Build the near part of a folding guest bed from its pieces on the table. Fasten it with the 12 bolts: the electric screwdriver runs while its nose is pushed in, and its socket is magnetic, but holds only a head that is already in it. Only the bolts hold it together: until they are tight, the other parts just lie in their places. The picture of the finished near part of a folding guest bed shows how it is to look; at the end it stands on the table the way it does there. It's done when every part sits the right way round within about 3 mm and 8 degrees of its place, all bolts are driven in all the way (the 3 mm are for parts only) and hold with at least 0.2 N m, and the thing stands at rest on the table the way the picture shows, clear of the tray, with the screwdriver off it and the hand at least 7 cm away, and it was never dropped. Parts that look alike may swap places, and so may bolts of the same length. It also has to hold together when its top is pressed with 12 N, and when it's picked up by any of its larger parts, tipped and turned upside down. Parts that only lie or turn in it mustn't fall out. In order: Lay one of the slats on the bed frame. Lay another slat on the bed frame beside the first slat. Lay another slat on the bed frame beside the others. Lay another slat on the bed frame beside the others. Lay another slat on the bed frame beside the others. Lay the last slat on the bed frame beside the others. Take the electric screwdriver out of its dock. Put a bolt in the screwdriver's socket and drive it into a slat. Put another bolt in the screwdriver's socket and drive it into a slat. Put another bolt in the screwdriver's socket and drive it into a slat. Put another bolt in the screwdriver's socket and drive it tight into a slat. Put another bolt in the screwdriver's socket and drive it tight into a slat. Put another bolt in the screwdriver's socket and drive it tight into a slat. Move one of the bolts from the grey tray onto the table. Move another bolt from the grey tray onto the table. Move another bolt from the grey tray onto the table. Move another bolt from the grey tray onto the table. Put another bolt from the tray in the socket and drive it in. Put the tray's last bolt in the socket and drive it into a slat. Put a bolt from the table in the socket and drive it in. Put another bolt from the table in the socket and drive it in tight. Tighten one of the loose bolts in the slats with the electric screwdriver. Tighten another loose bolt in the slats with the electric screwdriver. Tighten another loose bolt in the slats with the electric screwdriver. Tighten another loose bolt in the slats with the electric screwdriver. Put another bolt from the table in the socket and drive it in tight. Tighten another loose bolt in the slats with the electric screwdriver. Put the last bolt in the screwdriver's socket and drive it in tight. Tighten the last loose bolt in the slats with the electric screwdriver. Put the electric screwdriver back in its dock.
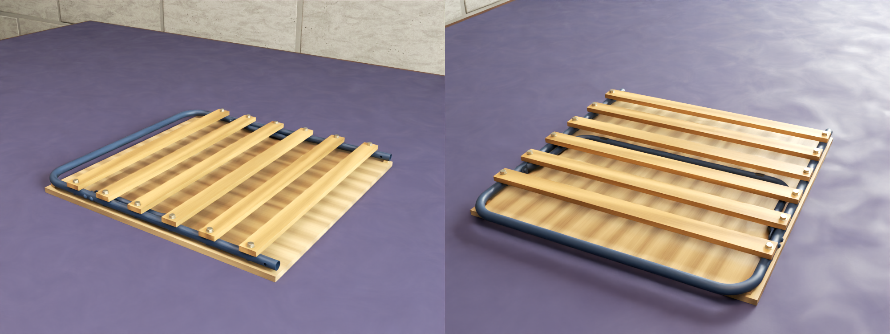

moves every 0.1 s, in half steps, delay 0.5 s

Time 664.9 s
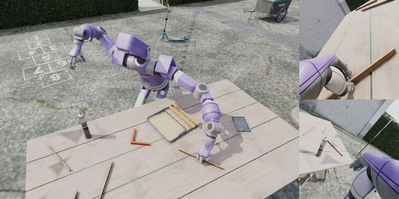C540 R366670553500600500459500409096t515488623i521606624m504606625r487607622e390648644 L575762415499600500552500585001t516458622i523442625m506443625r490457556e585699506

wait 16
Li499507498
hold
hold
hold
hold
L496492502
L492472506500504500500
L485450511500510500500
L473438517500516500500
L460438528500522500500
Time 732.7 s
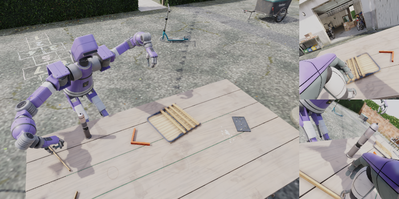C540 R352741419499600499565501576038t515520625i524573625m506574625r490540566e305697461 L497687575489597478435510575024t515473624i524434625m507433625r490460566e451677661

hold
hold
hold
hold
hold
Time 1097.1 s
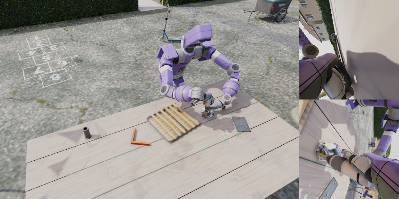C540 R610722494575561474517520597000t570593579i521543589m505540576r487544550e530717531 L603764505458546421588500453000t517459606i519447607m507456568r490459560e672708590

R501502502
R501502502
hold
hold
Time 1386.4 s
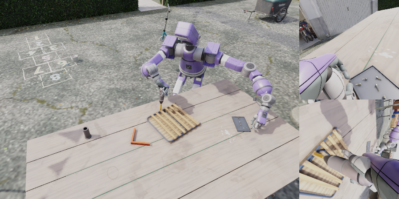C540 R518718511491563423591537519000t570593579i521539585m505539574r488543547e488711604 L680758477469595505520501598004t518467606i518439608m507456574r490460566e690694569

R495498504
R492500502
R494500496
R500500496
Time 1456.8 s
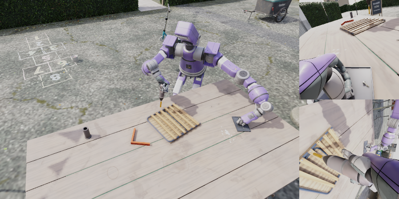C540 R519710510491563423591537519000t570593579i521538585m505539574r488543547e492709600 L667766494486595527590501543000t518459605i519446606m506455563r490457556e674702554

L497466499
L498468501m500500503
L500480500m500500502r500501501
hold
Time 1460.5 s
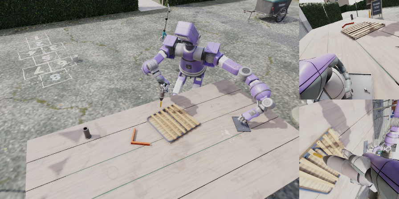C540 R519710510491563423591537519000t570593579i521538585m505539574r488543547e492709600 L666758494486595527590501543000t518459605i519446607m506456568r490459560e679697557

L454470580501532502500
L450482586503536501500
L447490589503538501500
L447498589501538502500
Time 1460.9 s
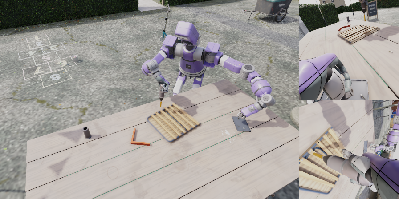C540 R519710510491563423591537519000t570593579i521538585m505539574r488543547e492709600 L663749501489595528594500535000t518459605i519446607m506456568r490459560e688692565

L446504592501538502500
L448510591503536501500
L447514589503536501500i500502499
L447518589503536501500
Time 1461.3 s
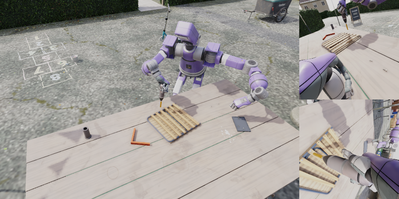C540 R519710510491563423591537519000t570593579i521538585m505539574r488543547e492709600 L654744518497595530599500511000t518459605i519446607m506456568r490459560e694690575

L447522589503536501500
L452530585501536502500
L453538582501534502500
L456548576500530500500
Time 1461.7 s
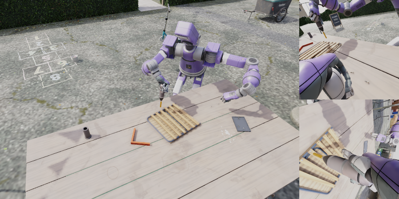C540 R519710510491563423591537519000t570593579i521538585m505539574r488543547e492709600 L643745537505595530599500485000t518459605i519446607m506456568r490459560e697689580

L465552561500526500500
L475554545501520502500
L483550530501512502500
L492538515
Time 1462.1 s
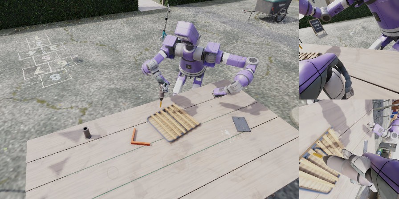C540 R519710510491563423591537519000t570593579i521538585m505539574r488543547e492709599 L633750556513595528591500459000t518459606i519446607m506456568r490459560e697689579

L496526506500502500500
L499516503
L500510500
hold
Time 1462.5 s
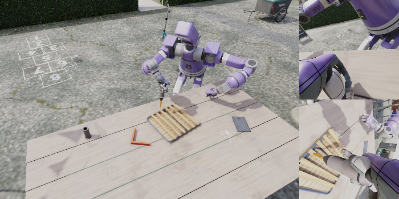C540 R519710510491563423591537519000t570593579i521538585m505539574r488543547e492709599 L626761567517595526583500444000t518459606i519446607m506456568r490459560e694692575

hold
hold
hold
hold
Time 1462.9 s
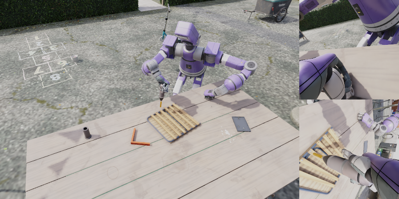C540 R519710510491563423591537519000t570593579i521538585m505539574r488543547e492709600 L625766569518595525582500443000t518459606i519446607m506456568r490459560e694694573

Li500501500
Lt501500500i500501500
Lt500501500i500499500
Lt500502500i500498500
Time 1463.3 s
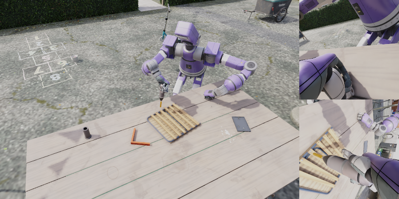C540 R519710510491563423591537519000t570593579i521538585m505539574r488543547e492709600 L625767569517595525582500443000t518459606i519446607m506456568r490459560e693694573

Lt500503500i500497500
Lt499506500i499494500m500500502r500500502
Lm500501503r500501504
Lt499504501m500501504r500501505
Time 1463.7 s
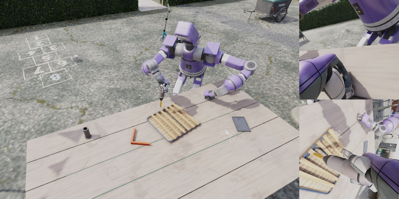C540 R519710510491563423591537519000t570593579i521538585m505539574r488543547e492709600 L625767569517595525582500443000t518459606i519446607m506456568r490459560e693694573

Lt500502501
Lm500500502r500500502
Lt500502501m500499502
hold
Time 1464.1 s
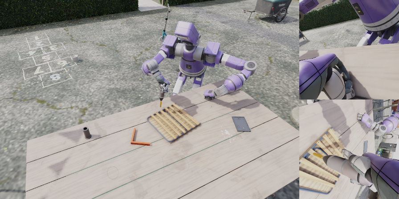C540 R519710510491563423591537519000t570593579i521538585m505539574r488543547e492709599 L625767569517595525582500443000t518464606i518441607m506456569r490459561e693694573

L501498502
L500492500t500502501m500500501
L499486498t500501500
L496482495
L493478490
L490476485t500499500
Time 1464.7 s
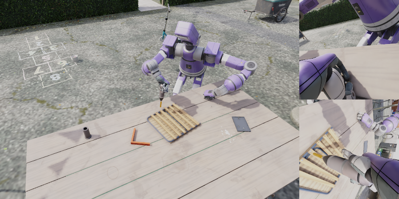C540 R519710510491563423591537519000t570593579i521538585m505539574r488543547e492709600 L625767569518595525582500443004t517467606i518439607m506457573r490460566e694694574

L490478483502500499500
L490480485
L492486488
hold
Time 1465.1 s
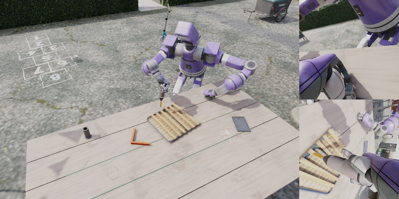C540 R519710510491563423591537519000t570593579i521538585m505539574r488543547e492709600 L625763568517595525582500443005t517468606i518439607m506457574r490460566e694693573

hold
hold
hold
hold
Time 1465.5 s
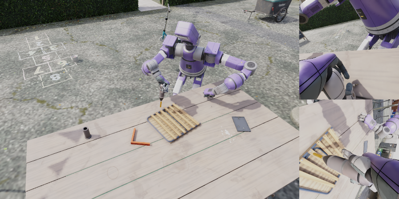C540 R519710510491563423591537519000t570593579i521538585m505539574r488543547e492709599 L623759565518595526582500443004t517467607i518439607m506457574r490460566e692693571

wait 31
L501492497500496500500
L506474493504486498500
L511458486507472497500
L518454478514460496500
L523458474515452495500
L525468473516446497500
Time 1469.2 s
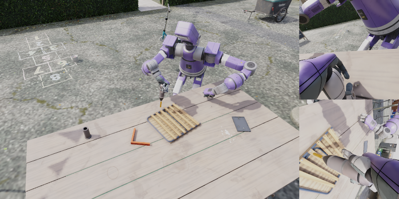C540 R519710510491563423591537519000t570593579i521538585m505539574r488543547e492709600 L622758564518595526582500443004t517467606i518439607m506457574r490460566e692693571

L528474471516442497500
L530480470517440499500
L530486470518440500500
L530488470517440503500e520490550
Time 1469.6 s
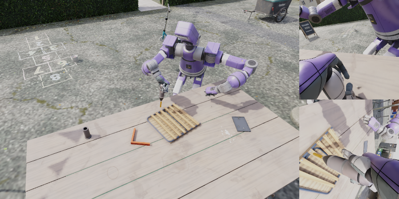C540 R519710510491563423591537519000t570593579i521538585m505539574r488543547e492709600 L625750561513592536593501463004t517467606i518439607m506457574r490460566e696690577

L531492472515440504500
L532492474511440504500
L532494474511438504500
L532496474510440506500e513486556
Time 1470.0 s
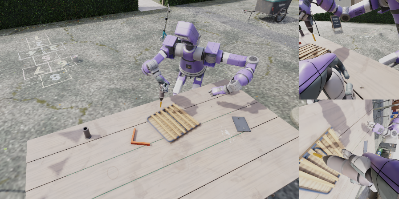C540 R519710510491563423591537519000t570593579i521538585m505539574r488543547e492709600 L630744555496587549600502505004t517467606i518439607m506457574r490460566e701686587

L532498474507440506500
L532500474504440505500
L533502476504438505500
L532500474502438504500
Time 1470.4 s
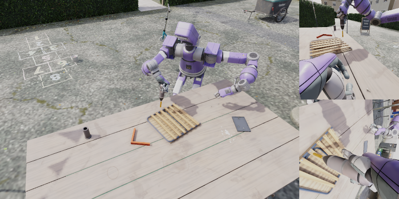C540 R519710510491563423591537519000t570593579i521538585m505539574r488543547e492709599 L635742549471581551588501548004t517467606i518439607m506457574r490460566e704683598

L532500474501438502500e496462542
L531502472501438502500e490446529
L531502472500438500500e487438515
L531502472498438496500
